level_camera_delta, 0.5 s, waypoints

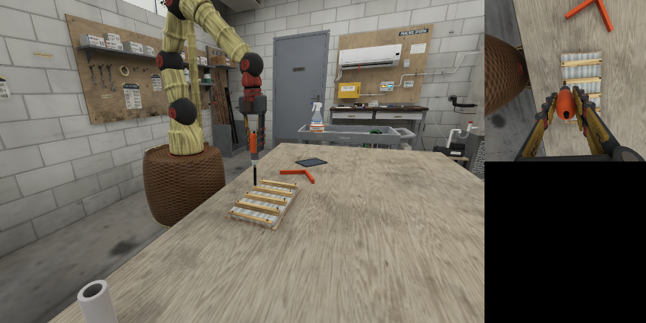R 39 186 803, 2 100 -1, 87 -2 -49, 33. Base. Camera 1141, -1 29 96, 100 3 0

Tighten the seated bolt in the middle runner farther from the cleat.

R499502500500500500490
